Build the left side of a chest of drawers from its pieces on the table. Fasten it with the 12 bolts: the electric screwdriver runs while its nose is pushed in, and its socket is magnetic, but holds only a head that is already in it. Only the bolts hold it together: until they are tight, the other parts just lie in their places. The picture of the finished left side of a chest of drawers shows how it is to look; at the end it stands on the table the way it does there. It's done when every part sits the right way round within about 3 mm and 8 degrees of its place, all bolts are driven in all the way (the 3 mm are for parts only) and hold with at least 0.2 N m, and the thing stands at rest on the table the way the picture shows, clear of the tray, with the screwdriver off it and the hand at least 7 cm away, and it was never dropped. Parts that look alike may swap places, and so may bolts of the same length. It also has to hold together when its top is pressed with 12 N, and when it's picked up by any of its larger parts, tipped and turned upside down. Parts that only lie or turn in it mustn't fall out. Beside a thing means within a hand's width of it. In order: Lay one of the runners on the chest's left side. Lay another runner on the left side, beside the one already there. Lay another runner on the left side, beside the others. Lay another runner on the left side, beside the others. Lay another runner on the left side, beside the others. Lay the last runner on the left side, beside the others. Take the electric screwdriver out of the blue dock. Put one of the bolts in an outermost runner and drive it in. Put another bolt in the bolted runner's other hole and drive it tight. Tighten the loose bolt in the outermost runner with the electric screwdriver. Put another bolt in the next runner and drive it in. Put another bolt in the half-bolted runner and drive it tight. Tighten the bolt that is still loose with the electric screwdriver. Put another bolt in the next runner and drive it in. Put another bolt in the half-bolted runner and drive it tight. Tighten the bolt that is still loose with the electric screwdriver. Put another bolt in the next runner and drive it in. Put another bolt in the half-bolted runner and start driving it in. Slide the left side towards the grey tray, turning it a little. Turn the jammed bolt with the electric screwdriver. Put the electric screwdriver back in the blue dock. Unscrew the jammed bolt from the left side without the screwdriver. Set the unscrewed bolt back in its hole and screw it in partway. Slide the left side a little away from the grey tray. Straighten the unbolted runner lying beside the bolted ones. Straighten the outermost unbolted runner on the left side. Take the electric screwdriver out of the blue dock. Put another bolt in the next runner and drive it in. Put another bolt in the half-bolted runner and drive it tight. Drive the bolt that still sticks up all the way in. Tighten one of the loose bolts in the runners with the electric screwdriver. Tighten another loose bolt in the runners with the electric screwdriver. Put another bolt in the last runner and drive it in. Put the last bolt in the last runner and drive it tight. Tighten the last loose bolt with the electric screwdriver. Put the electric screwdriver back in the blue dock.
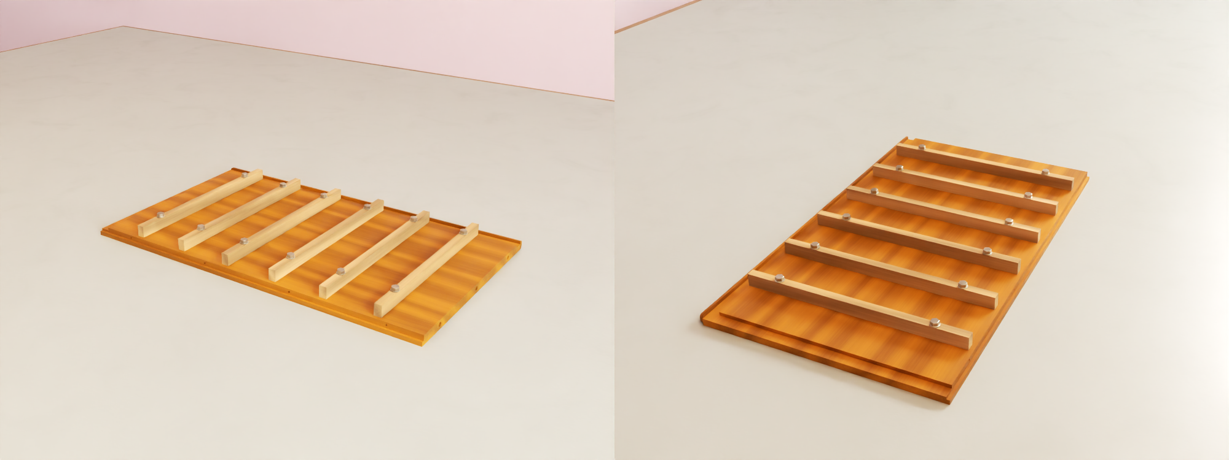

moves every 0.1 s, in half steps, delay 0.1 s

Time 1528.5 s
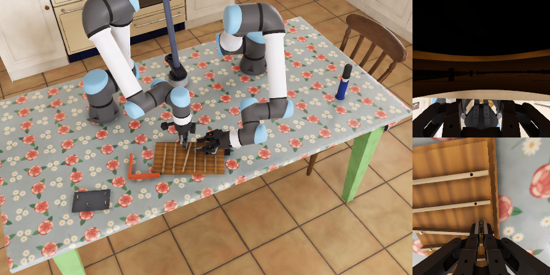C547 R470839555501600500514500599005 L485837553408537513486499401051

hold
hold
hold
hold
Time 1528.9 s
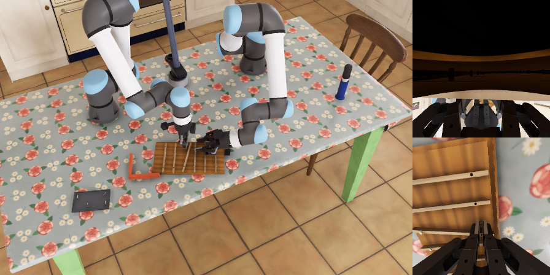C547 R470839555501600500514500599005 L485837553408537513486499401051

hold
hold
hold
hold
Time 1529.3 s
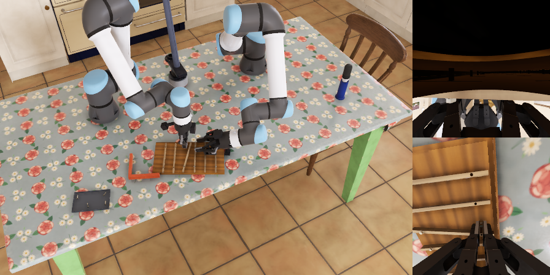C547 R470839555501600500514500599005 L485837553408537513486499401051

hold
hold
hold
hold
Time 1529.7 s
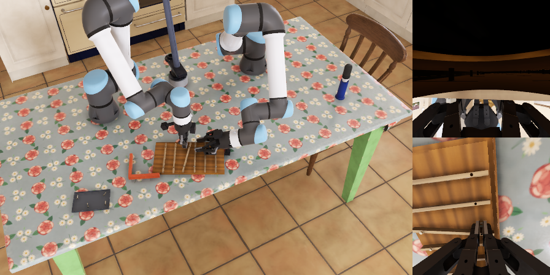C547 R470839555501600499514500599005 L485837553408537513486499401051

hold
hold
hold
hold
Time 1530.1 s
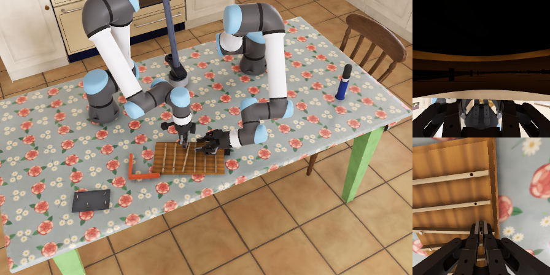C547 R470839555501600500514500599005 L485837553408537513486499401051

hold
hold
hold
hold
